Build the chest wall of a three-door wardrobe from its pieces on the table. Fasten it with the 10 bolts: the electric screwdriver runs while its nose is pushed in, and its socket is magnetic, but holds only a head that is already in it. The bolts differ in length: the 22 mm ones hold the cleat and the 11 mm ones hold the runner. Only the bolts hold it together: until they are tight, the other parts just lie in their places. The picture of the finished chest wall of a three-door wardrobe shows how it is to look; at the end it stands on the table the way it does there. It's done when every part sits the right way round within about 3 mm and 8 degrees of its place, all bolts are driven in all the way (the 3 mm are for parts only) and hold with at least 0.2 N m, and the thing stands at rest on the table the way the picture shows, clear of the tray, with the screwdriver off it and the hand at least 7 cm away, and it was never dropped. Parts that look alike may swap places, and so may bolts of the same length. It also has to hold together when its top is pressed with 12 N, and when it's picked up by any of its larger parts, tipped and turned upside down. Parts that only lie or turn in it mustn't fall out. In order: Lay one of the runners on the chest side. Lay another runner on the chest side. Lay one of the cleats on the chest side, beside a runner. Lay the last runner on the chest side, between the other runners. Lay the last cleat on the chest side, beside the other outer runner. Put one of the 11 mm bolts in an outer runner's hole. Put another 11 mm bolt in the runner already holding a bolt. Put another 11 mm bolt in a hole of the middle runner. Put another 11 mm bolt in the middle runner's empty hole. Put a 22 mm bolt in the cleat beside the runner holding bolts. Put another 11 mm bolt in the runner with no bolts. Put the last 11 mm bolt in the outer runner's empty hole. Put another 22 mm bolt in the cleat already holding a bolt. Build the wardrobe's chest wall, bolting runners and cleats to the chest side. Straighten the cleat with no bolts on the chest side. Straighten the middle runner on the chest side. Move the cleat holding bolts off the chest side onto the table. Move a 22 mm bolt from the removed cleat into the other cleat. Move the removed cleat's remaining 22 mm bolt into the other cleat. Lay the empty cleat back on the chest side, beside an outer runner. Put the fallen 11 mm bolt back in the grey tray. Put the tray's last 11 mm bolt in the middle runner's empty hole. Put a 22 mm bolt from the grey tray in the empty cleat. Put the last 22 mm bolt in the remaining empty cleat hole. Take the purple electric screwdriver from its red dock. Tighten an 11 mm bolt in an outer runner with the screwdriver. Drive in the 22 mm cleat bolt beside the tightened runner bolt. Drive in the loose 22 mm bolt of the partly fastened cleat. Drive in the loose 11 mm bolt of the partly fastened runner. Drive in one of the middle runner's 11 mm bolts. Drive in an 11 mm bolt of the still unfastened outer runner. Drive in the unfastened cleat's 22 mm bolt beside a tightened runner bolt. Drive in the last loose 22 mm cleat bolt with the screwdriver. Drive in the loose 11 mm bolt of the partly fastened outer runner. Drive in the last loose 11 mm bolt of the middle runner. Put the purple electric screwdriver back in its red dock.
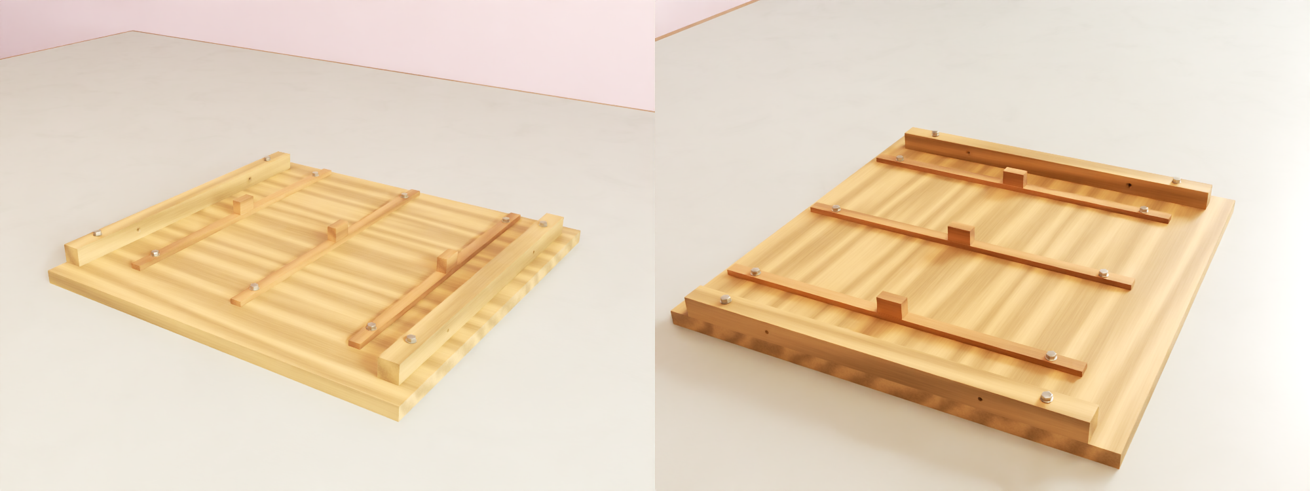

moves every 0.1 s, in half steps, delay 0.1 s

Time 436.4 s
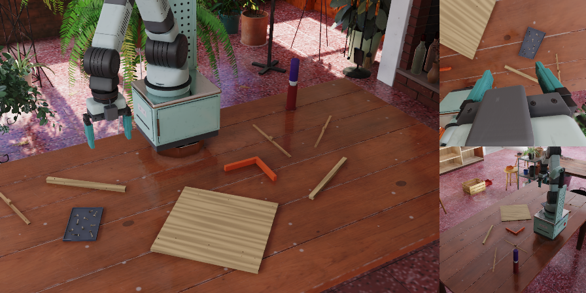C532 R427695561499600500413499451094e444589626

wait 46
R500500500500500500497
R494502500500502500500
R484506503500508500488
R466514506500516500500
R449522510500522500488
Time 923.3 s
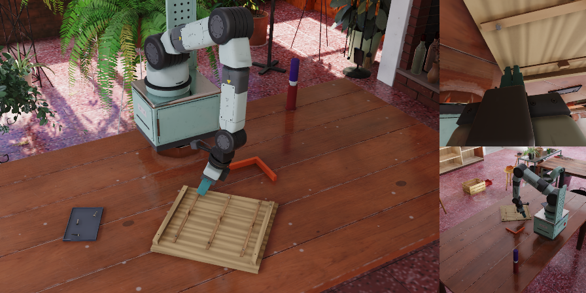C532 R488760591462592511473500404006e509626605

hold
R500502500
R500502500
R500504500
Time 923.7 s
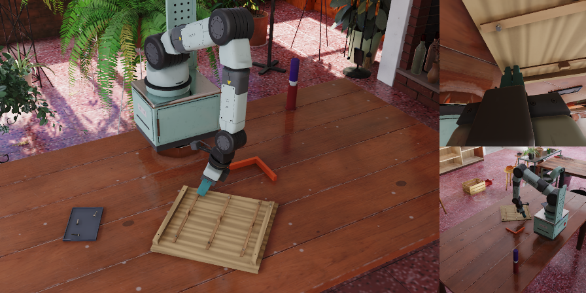C532 R488760591462592511473500404006e509627605

hold
R500502500
R500502500
R500502500
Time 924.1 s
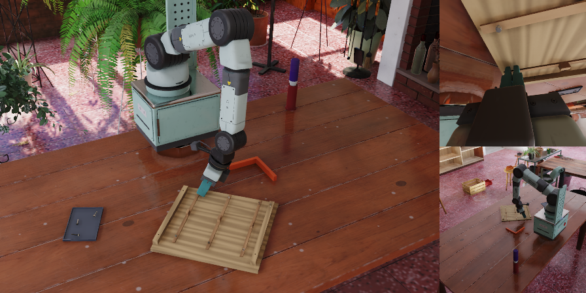C532 R488761591462592511473500404006e509627605

R500502500
R500502500
hold
hold
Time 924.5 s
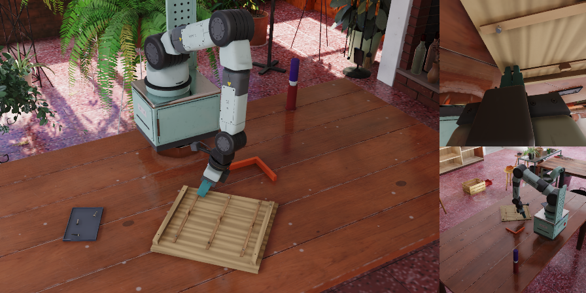C532 R488761591462592511473500404006e509628605

hold
Re498500498
hold
hold
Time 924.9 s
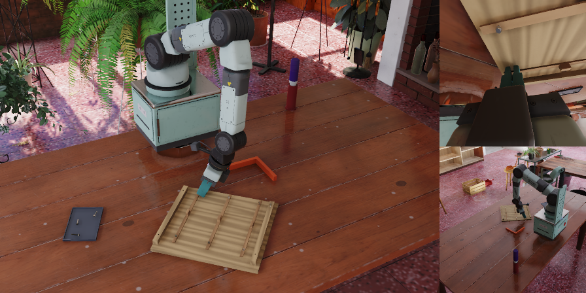C532 R488761591462592511473500404006e509628605

hold
R500502500
hold
hold
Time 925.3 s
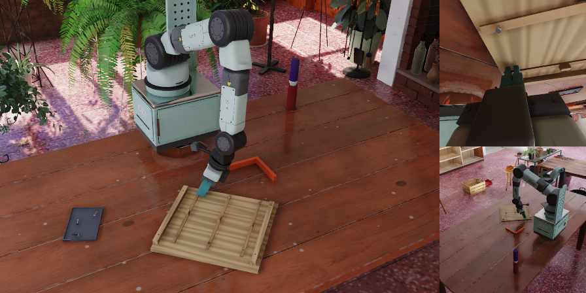C532 R488761591462592511473500404006e509628605

hold
hold
hold
hold
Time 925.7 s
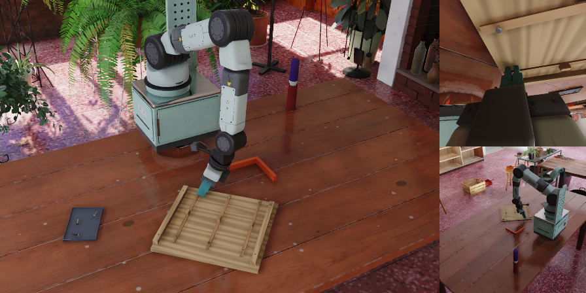C532 R488761591462592511473500404006e509628605

hold
hold
hold
hold
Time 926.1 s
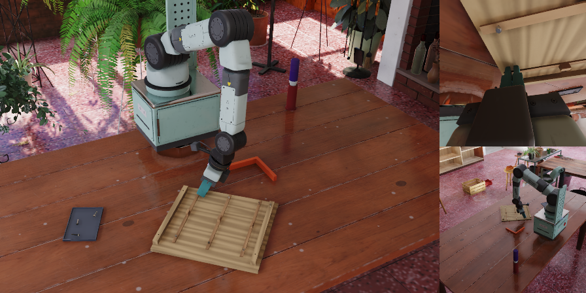C532 R488761591462592511473500404006e509628605

hold
hold
hold
hold
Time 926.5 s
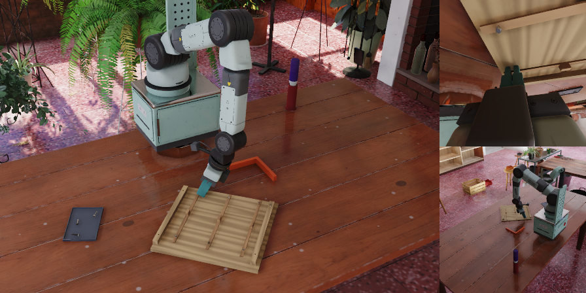C532 R488761591462592511473500404006e509628605

hold
hold
hold
hold
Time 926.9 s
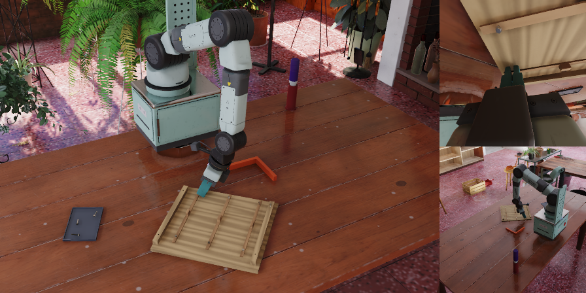C532 R488761591462592511473500404006e509628605

hold
hold
hold
hold
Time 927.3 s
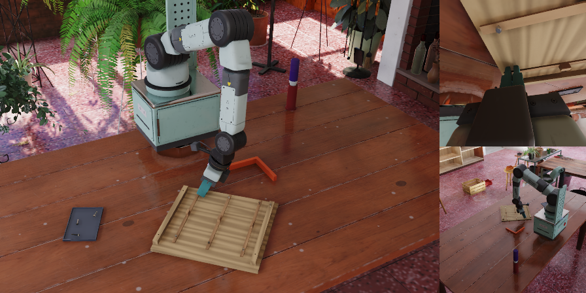C532 R488761591462592511473500404006e509628605

hold
hold
hold
hold
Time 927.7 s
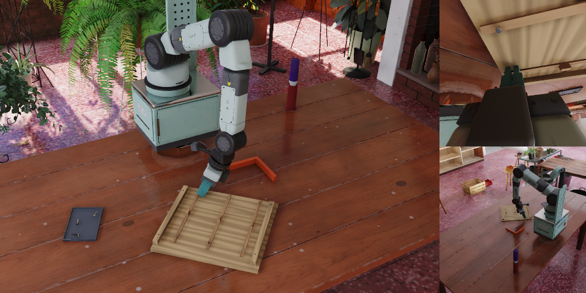C532 R488761591462592511473500404006e509628605

hold
hold
hold
hold
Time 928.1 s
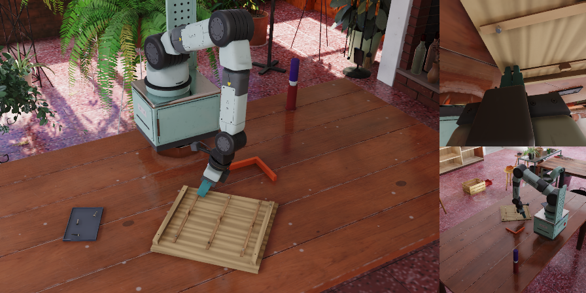C532 R488761591462592511473500404006e509628605

hold
hold
hold
hold
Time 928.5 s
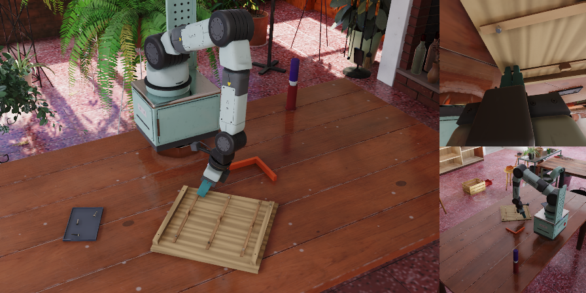C532 R488761591462592511473500404006e509628605

hold
hold
hold
hold
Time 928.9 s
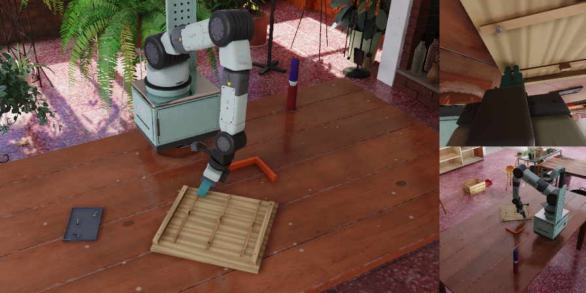C532 R488761591462592511473500404006e509628605

hold
hold
hold
hold
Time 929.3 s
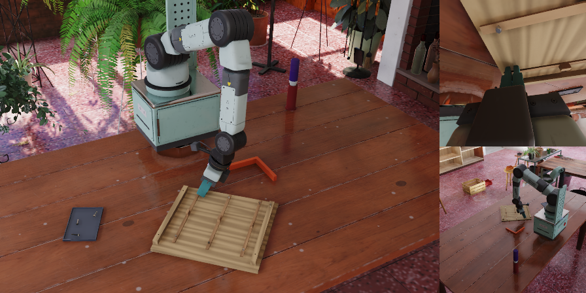C532 R488761591462592511473500404006e509628605

hold
hold
hold
R500500500
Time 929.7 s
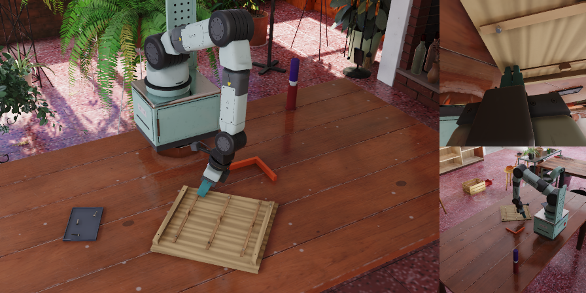C532 R488761591462592511473500404006e509628605

R500500500498500500514
R500500500500500500508
hold
R500500498500500500500
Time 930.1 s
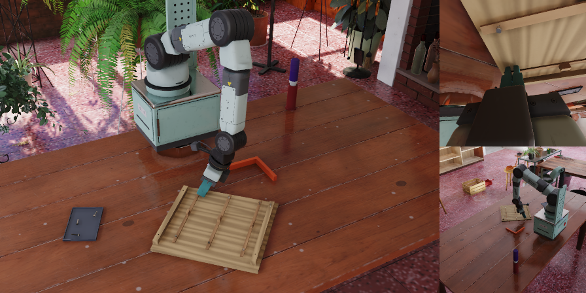C532 R488761591462592510473500404006e509628605

hold
hold
hold
hold
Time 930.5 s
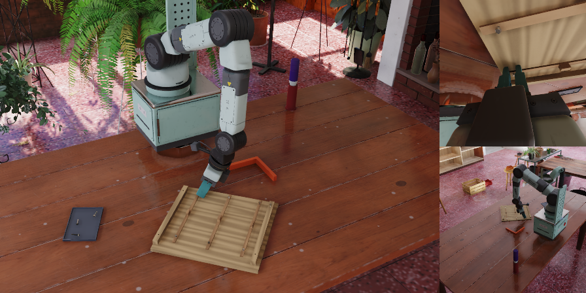C532 R488761591462592510473500404014e509628605

R500496502
R498484502
R494472500500504498500
R485466493501512492500
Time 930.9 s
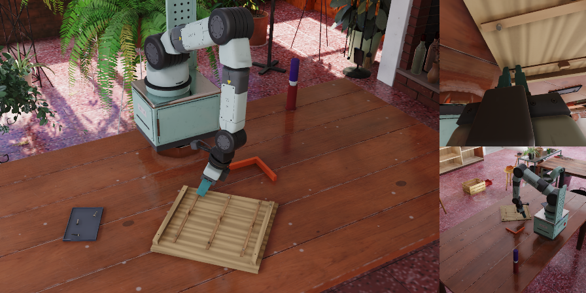C532 R488759591462592510473500404014e509627605

R477468490501522488500
R471474484501530484500
R469480482501532482500
R469488482501534480500
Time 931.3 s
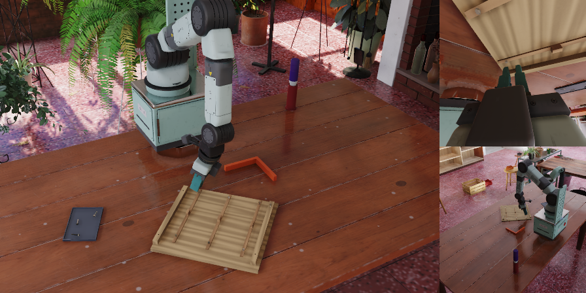C532 R483753589474595516457503410014e496619602

R471490482499534480503
R471490482497534480500
R469490480497534480500
R469492482495532480500
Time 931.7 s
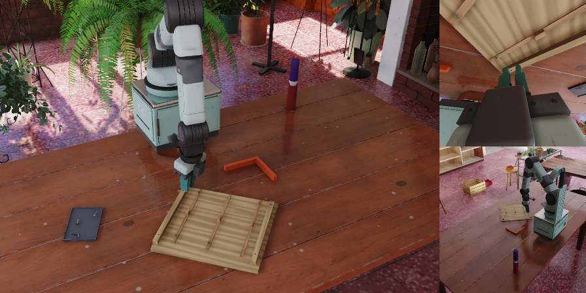C532 R477750585492598519437510423017e477615597

R467494482493532480495
R467494484493532480500
R467494482493534480500
R469494484491534481500
